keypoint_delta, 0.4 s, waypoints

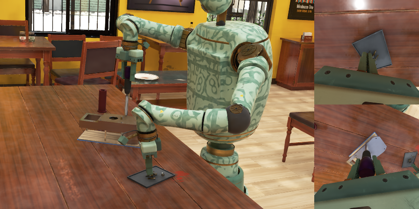R -91 393 1687, 0 100 -1, 81 0 -59, 35. L 24 620 1279, 14 99 5, -16 -3 99, 4. Base. Camera 1423, 2 29 96, 100 -8 0

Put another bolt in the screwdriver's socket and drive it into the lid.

R500502500507501494491501506 L519470521470486553480495567 B500500500
